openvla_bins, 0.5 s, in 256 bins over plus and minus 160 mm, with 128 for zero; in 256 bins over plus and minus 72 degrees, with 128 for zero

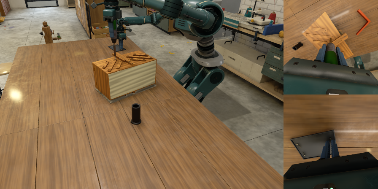R -172 -393 1730, 0 85 53, 56 44 -70, 7. L -143 -305 1049, -1 85 53, 24 -51 82, 31. Base. Camera 1373, 0 -85 -53

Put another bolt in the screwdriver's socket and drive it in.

128 128 128 128 128 128 19 128 135 134 128 128 128 3 128 128 128
